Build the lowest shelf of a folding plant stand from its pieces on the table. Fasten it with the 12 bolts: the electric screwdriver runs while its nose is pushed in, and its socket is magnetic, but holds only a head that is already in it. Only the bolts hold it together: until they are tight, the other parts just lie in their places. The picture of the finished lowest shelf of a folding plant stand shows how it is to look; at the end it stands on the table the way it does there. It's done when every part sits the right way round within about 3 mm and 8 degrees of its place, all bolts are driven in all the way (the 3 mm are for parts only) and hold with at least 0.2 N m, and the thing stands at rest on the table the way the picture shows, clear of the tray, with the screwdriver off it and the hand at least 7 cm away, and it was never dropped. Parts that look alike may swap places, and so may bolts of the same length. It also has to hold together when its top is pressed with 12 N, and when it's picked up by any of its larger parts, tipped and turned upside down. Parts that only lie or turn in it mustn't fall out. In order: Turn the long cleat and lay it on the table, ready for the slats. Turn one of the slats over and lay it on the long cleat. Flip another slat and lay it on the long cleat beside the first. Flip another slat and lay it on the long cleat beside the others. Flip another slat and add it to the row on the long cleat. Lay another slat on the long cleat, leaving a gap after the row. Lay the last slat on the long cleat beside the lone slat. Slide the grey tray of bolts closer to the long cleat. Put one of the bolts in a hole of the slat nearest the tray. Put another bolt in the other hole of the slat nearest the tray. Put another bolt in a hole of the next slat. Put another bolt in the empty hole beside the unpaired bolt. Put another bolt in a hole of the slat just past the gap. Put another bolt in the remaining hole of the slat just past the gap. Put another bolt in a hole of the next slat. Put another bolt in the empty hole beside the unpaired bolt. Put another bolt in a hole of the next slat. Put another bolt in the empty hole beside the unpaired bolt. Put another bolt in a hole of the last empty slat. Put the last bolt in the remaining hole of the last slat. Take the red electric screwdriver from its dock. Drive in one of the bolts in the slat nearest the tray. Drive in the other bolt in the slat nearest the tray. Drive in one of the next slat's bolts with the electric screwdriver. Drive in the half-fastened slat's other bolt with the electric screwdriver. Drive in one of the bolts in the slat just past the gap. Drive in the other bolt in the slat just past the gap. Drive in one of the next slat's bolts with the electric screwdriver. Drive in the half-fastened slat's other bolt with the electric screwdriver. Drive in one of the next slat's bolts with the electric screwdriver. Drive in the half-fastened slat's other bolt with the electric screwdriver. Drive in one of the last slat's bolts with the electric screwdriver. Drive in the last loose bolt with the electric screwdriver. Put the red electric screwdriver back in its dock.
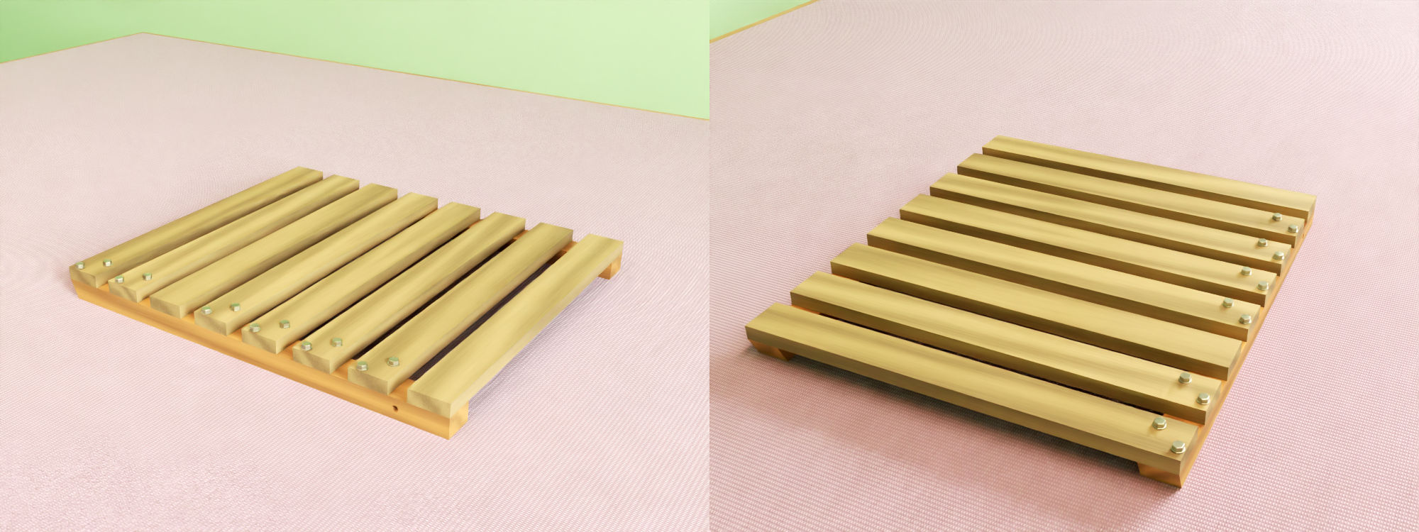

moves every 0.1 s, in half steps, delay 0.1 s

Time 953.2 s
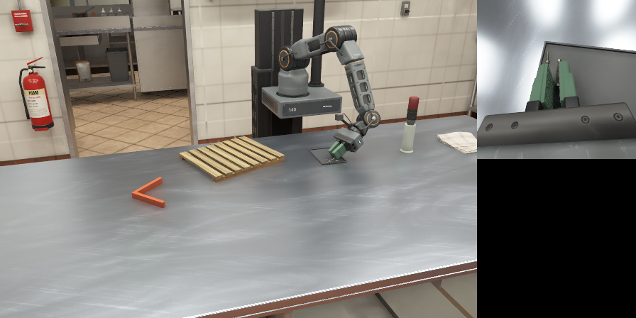C523 R586651609428554457449500586011e601553669

R498496501500490500500
R499490498500504500500
R503490500500512500500
R515492506500510500500
R528494514500506500500
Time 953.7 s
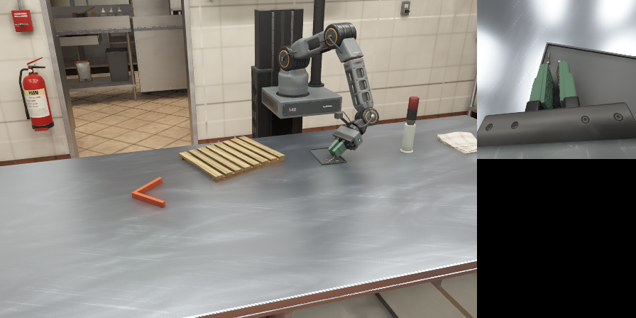C523 R587649610428554456447500585011e600551670

R540494522
R542494526
R537494522
R525496513
R512498506
